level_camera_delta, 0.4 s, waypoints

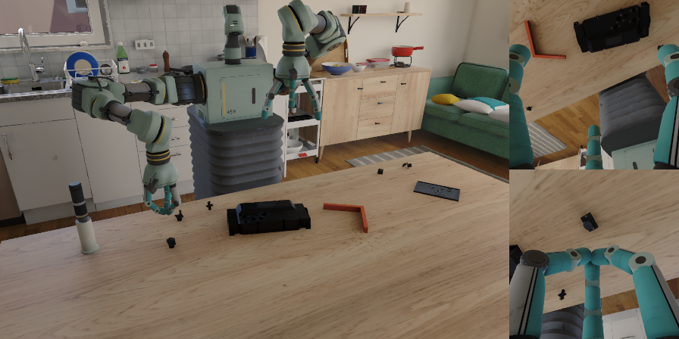R -249 512 866, 1 100 0, -86 0 51, 0, tips 0 -12 141, 5 1 140, -6 1 140. L 101 264 986, 0 100 0, -91 0 -41, 142, tips 0 82 147, 71 -41 147, -71 -41 147. Base. Camera 625, 0 41 91, 100 1 0

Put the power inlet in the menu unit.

R500500500500500500522t500492506i511509507m489509507 L500500500 B500500500
